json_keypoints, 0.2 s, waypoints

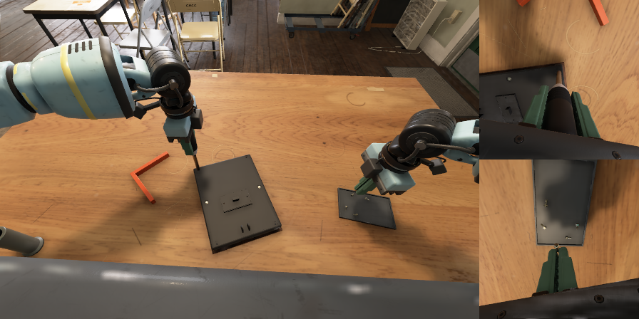R 445 -302 86, -2 9 -100, -100 -9 1, 2. L 522 153 145, 0 0 -100, 100 0 0, 31. Base. Head 3 54. Camera 178 4 562, 59 3 -81, 5 -100 0
{"right": {"points": [447.7, -312.7, 205.5, 456.2, -301.0, 85.9, 434.2, -303.0, 86.2]}, "left": {"points": [522.1, 153.8, 264.9, 547.6, 153.3, 145.0, 496.9, 153.1, 144.9]}, "base": [0.0, 0.0, 0.000], "head": [0.051, 0.941]}

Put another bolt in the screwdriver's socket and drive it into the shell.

{"right": {"points": [451.0, -313.1, 207.0, 458.6, -286.0, 89.7, 435.7, -293.9, 88.9]}, "left": {"points": [522.3, 154.0, 261.4, 532.6, 153.8, 141.4, 511.9, 153.8, 141.4]}, "base": [0.1, -0.1, 0.000]}
